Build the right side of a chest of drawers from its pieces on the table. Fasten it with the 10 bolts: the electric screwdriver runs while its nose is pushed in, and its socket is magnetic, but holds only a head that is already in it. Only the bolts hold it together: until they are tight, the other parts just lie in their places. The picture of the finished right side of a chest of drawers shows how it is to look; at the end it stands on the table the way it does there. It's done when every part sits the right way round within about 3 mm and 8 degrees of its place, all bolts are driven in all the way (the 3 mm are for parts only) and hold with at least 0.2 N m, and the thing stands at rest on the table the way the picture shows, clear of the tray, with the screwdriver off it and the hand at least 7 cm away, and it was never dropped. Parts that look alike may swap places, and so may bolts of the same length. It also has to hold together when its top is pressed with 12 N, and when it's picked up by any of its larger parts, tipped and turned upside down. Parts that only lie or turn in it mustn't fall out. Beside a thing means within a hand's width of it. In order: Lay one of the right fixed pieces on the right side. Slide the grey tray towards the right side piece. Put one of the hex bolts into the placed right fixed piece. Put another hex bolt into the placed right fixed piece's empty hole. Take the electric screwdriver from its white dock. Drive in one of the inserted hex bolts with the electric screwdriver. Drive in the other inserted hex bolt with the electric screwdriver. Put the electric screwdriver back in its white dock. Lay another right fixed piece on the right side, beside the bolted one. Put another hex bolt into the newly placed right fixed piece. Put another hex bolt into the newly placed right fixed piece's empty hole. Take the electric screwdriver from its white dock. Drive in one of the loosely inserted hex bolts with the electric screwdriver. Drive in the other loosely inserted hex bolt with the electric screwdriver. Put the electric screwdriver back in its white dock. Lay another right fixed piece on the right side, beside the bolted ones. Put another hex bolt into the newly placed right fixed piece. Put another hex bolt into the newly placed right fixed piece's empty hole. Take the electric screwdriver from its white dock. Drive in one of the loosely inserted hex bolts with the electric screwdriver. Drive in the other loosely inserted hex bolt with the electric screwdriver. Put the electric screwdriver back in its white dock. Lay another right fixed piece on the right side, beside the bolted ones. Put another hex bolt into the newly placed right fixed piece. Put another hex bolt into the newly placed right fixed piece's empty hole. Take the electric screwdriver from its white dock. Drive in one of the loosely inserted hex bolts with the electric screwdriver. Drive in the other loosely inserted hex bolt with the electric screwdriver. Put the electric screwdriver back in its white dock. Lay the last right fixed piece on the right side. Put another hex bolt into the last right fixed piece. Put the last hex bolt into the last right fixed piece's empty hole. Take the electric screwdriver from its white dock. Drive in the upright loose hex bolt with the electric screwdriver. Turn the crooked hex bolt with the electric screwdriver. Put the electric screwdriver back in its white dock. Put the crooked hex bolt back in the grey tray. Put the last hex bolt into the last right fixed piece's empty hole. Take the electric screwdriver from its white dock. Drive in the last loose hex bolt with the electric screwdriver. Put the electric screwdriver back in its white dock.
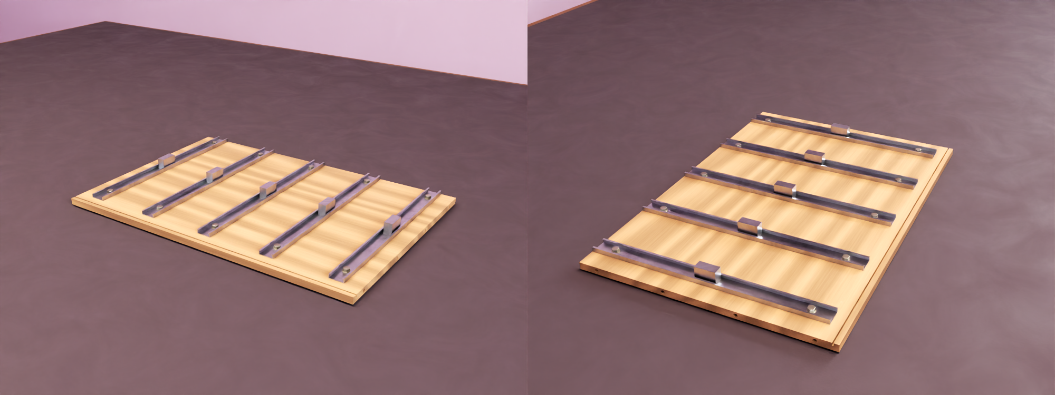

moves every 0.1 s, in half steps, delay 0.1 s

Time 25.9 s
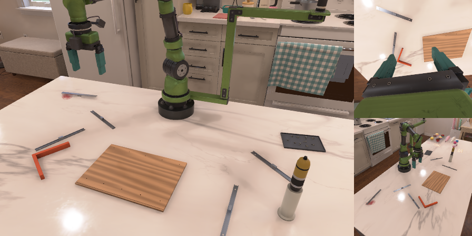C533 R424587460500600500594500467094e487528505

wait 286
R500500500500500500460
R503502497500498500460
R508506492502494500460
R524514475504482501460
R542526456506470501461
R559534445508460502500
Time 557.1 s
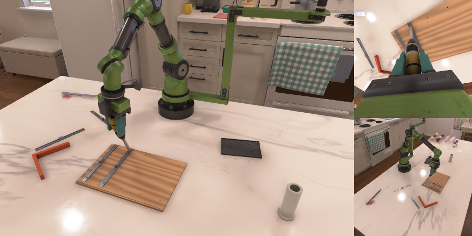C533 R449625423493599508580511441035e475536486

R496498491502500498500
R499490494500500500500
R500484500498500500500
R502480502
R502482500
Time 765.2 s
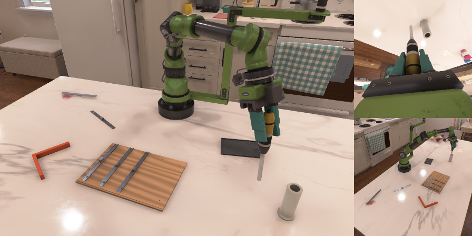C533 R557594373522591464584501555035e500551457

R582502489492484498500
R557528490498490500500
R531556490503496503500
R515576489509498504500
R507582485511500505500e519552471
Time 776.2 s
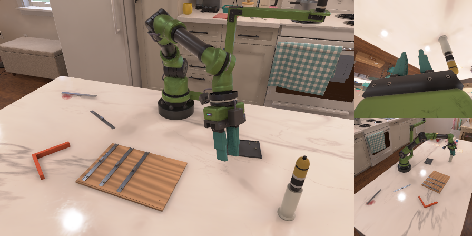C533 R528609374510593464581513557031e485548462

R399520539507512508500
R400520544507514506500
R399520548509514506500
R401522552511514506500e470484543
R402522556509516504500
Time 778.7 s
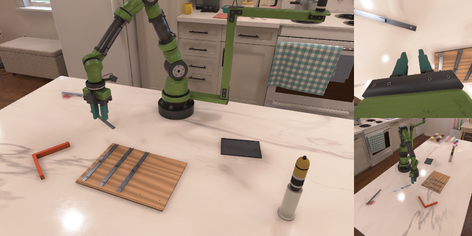C533 R422641470496600500591503458031e472532503

R473530596499542496500
R478532581498538498500e479510495
R484536562500528498500
R492532537500516498500
R496522520500508500500
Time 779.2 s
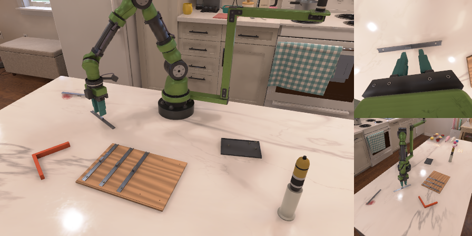C533 R415649492500600500571500430031e467534504

R499512506
R500504500500500500500
hold
hold
hold
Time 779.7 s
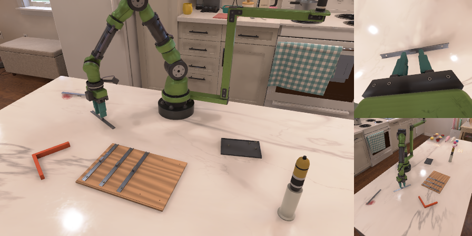C533 R415652495500600500569500427031e464536504

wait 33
R498502500
R498508500
R498516502
R500522502
R500520502
R500516502
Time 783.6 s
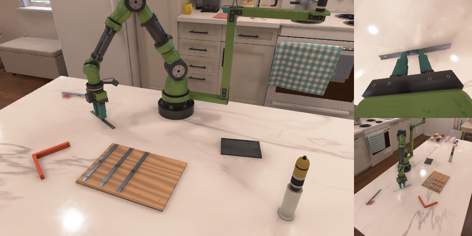C533 R415655495500600500569500427031e462537503

hold
R498502500
R498500500
R500500500500500500469
hold
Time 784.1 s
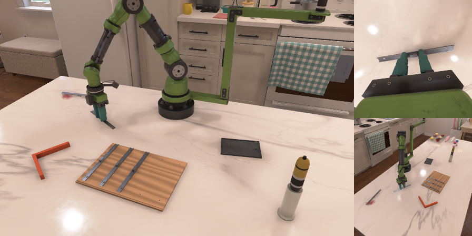C533 R414658495500600500569500427031e460538503

hold
hold
hold
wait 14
R500498500
R500494500
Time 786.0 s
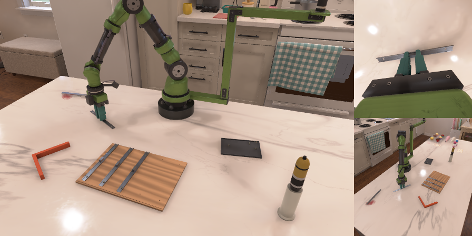C533 R414658495500600500569500427017e460538503

R501484494500502500500
R504470482500506500500
R509464459500514500500
R517466430500522500500
R526476409500530498500
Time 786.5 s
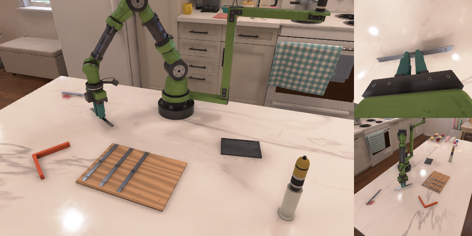C533 R415653492500600500566500425017e465535502

R533490399500534498500
R539498396500534500500
R547500398500534500500
R551500401498534500500
R553502401498534500500
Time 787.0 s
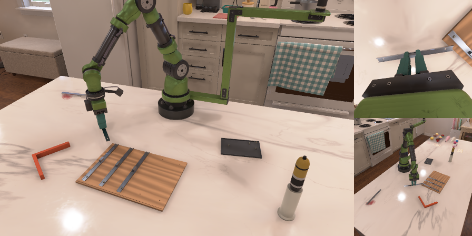C533 R425649464500600501539501408017e471535491

R556504402500534500500
R562504405500534500500
R567502410498532500500
R572500414498532500500
R576498416500532500500
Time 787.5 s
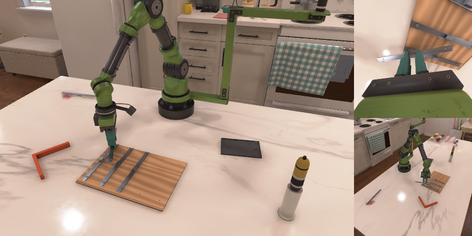C533 R441650438500600501509501400017e478538480

R579498419500532500500
R581496420498532500500
R583494422498530500500
R581496428500528500500
R577500437500528500500
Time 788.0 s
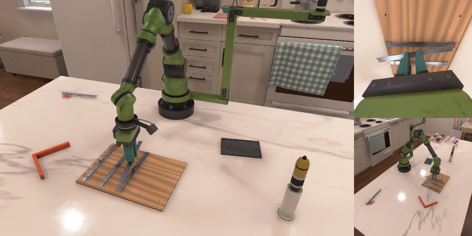C533 R463649416500600500480500402017e488541470

R564508453498522500500
R543518473498514500500
R523524489
R509518496500502500500
R502510500
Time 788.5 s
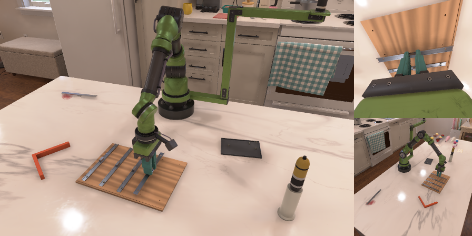C533 R477652405500600500463500407017e495546463

R500502500
hold
hold
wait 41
R502504500
R504508501498500500500
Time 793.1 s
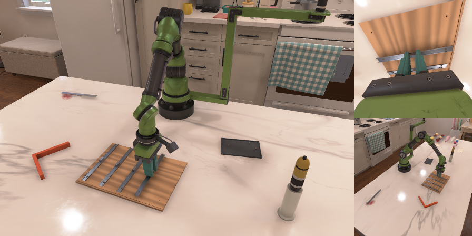C533 R477653405500600500463500407017e495546462

R504510501
R502508500
R500508500500500498500
R500506500
hold
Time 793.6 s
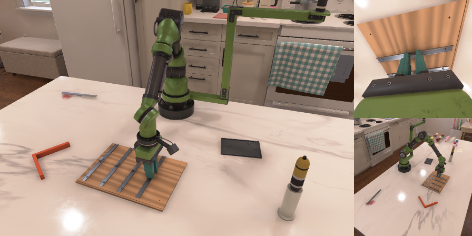C533 R478655405501600500463500407017e495547462

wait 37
R500500500500500500515
R500502500500500500513
hold
hold
hold
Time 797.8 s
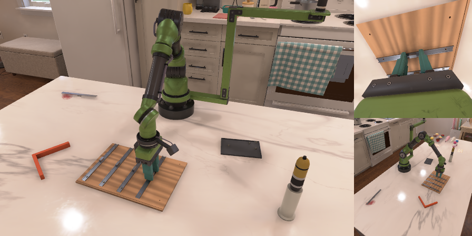C533 R478656405501600500463500407030e495547461

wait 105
R500498500
R500494500
R502486500
R508478502500496500500
R530476504502486500500
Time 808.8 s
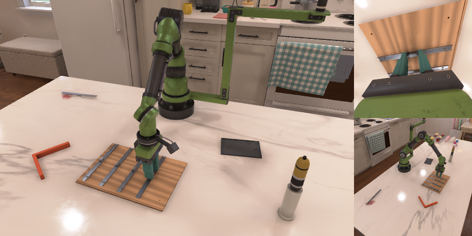C533 R478654405501600500464500407030e495546462

R556480506502474498481
R583488514504464499500
R602494522504456499500
R611498526504450499500
R612500529504448499500
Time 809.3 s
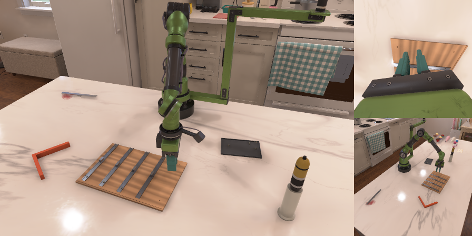C533 R498650409501600503494503400014e501543467

R612500533502448498500
R607496534502448498500
R604496539502448498500
R601500545500448498500
R600498547498446498500
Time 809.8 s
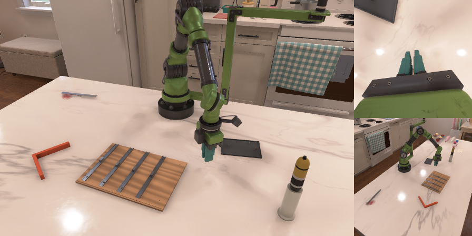C533 R528649419500600505542505409011e510540471

R599496551498446498500
R599496554498446498500
R596498556498446498500
R591500559498446500500
R587502562496446499500
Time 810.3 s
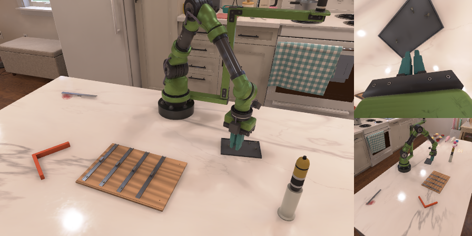C533 R554649433499600503581502442011e517539476

R570508554497454497500
R549514539497468497500
R528516523498482498500
R512514511
R501508504
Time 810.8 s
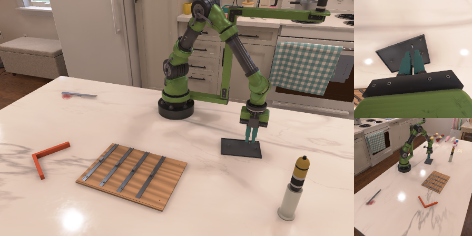C533 R568652444500600500595500470011e524540479

R500504500500500500500
hold
hold
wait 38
R500506502
R501514506
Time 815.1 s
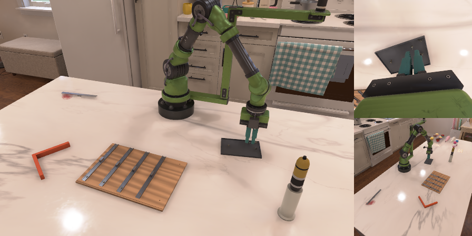C533 R568653444500600500596500470011e524540478

R501520506
R501522504
R500516502
R500510500
hold
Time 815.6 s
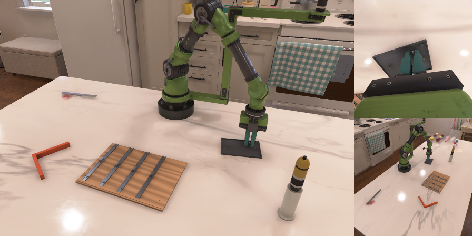C533 R568657445500600500596500470011e526542477

hold
R500500500500498500489
hold
hold
hold
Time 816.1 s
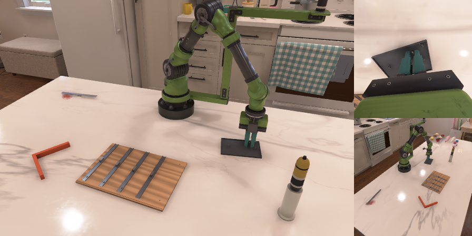C533 R568658445500600500596500471011e526542476

hold
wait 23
R500498498
R499496496
R497496487
R495498478500502500500
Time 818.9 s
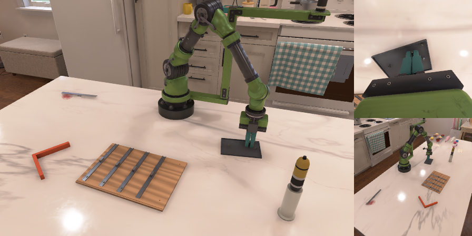C533 R568657445500600500596500471006e526542476

R495500478
R497504487
R499504496500500500514
R498502500500500500505
hold
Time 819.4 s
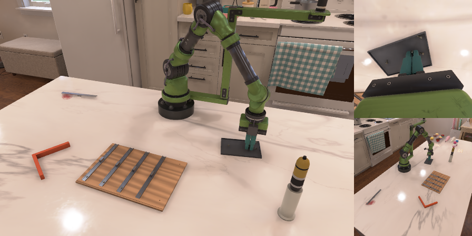C533 R567658441500600500596500470006e526543474

R500500500
hold
hold
R500496500
R500490500
R500488500
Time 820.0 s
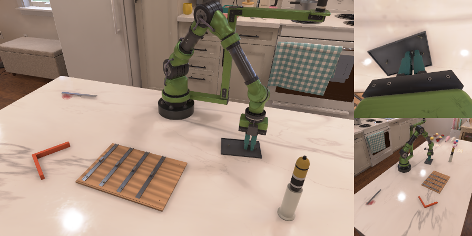C533 R567657441500600500596500470011e526543474

R500486500
R500490500
hold
hold
R502500500
hold
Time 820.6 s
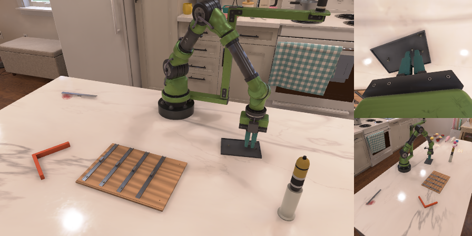C533 R567655441500600500596500470011e525542476

R500500500
hold
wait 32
R501500504
R502500511498500502500
R504502519496500501500
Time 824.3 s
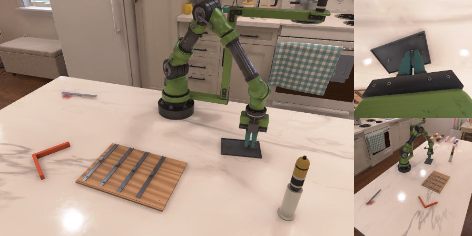C533 R567655442500600500595500470011e525542476

R507506526494502501500e502494511
R507508524494502501500e500498502
R505512513496500501500
R503514507e502506490
R502510502
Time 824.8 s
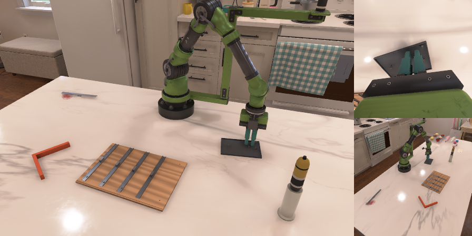C533 R569657447499600495595500470011e526541478

R500504500
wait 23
R500500500500500500489
hold
hold
hold
hold
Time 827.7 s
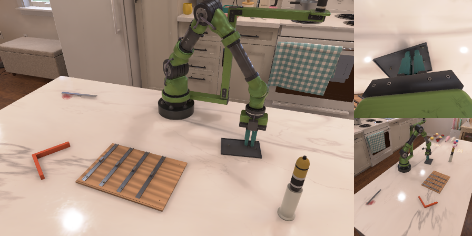C533 R569658447499600495595500470006e526542476

hold
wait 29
R500496500
R497488495502502500500
R488478487504508501500
R477470476510518500500
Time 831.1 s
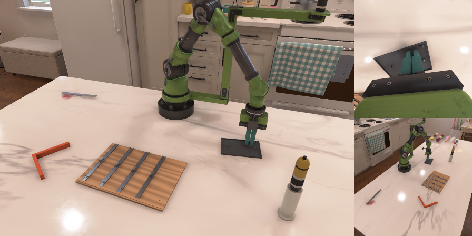C533 R568656446498600496595500469006e525542477

R460472458519530498500
R447478443525540497500
R436486437528546494500
R429492433529548490500e444522449
R425496430528548486500
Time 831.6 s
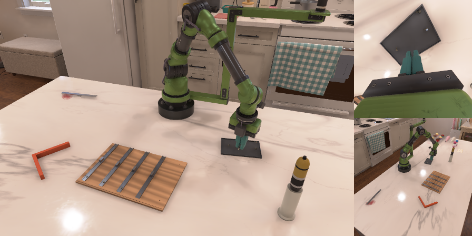C533 R555650433504599516579507439006e516542470

R423496432526546483500
R422496436525546481500
R423496440524544477500
R421496442520544474500
R416496443517544471500
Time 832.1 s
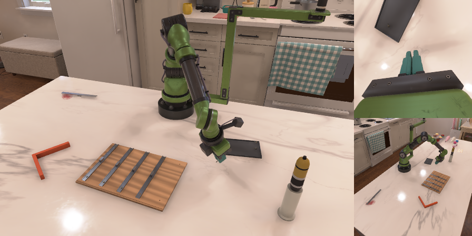C533 R534649415533589532549513414006e498551458

R414498444513542470500
R414498446509542467500
R411496448505542466500
R409496449501542466500
R407500455497542467500
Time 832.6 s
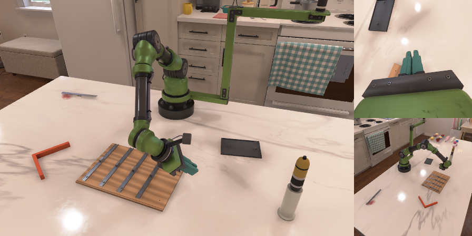C533 R510647400568570519515512402006e476561453

R407500459495542466500
R404496461491542467500
R404494462488542469500
R405494467486540470500e427544533
R414498471485536474500
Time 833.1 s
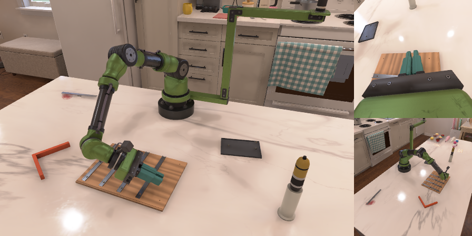C533 R485647389588546484479506402006e455573457

R437508480487526483500
R464516488492514490500
R485514495497506495500
R496510499
hold
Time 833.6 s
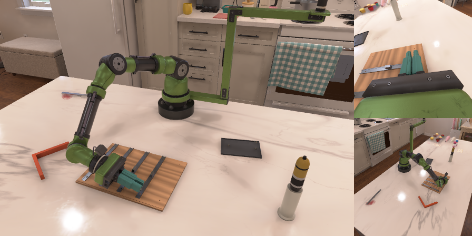C533 R472649386588533466463502407006e445582462

hold
hold
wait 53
R498502498
R497506497500502500500
R497508497
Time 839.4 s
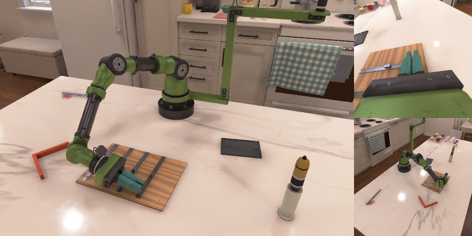C533 R472649385588533466463502407006e445582462

R496510499
R498508500
hold
hold
hold
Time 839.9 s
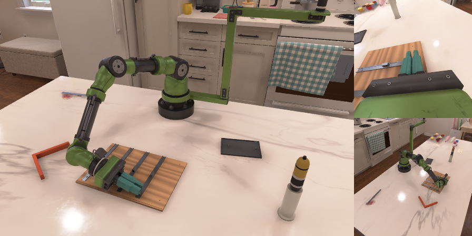C533 R472651385588533465463502407006e444584461

hold
hold
hold
hold
hold
hold
hold
hold
hold
hold
hold
hold
hold
hold
hold
hold
hold
hold
hold
hold
hold
hold
hold
hold
hold
hold
hold
R502500500
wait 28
R500504500
R500506500
R500506500
R500504502
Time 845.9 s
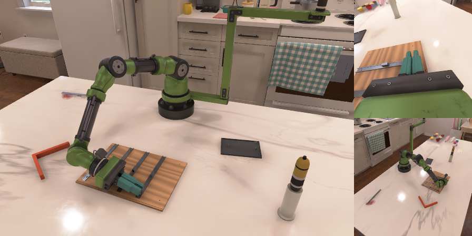C533 R472652385588533465463502407006e444584461

R500504502
R500504500
hold
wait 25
R500502500500500500515
R500502500500500500504
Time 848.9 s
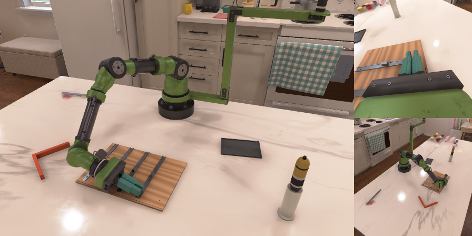C533 R472653385588533465463502407006e444585461

hold
R500500498
R500494498
R500490500
R500488500500500500513
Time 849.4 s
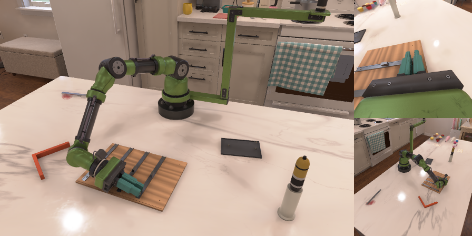C533 R472652385588533465463502407010e444585461

R500488500
R500488500
hold
hold
hold
